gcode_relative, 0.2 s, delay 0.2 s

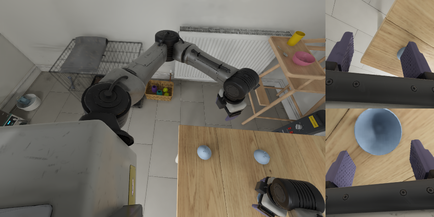R 537 -17 59, 14 -12 -98, -67 -75 -1, 88. L 456 308 160, 17 2 -99, 18 -98 1, 76. Base. Camera 165 66 628, 4 49 -87, 100 -8 0

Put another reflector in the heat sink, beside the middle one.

T1 G91 G1 X2.5 Y-3.2 Z-8.7 A0.2 B0.1 C-0.2 S88.0
